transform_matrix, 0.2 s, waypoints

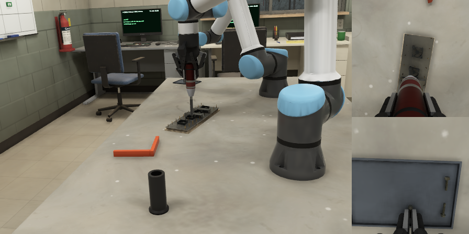R 553 -675 28, 0 2 -100, -94 35 0, 2. L 413 53 208, 0 -1 -100, 98 -17 0, 36. Camera 209 1367 463, 19 -93 -31, -98 -18 -5
right matrix: -0.350 -0.937 0.004 0.553 -0.937 0.350 0.015 -0.675 -0.016 0.002 -1.000 0.028; gripper: 0.002
left matrix: 0.174 0.985 -0.004 0.413 0.985 -0.174 -0.008 0.053 -0.008 -0.002 -1.000 0.208; gripper: 0.036

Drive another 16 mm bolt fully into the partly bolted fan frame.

right matrix: -0.350 -0.937 0.003 0.553 -0.937 0.350 0.017 -0.675 -0.017 0.003 -1.000 0.027; gripper: 0.001
left matrix: 0.175 0.985 -0.004 0.413 0.985 -0.175 -0.007 0.053 -0.008 -0.003 -1.000 0.207; gripper: 0.027
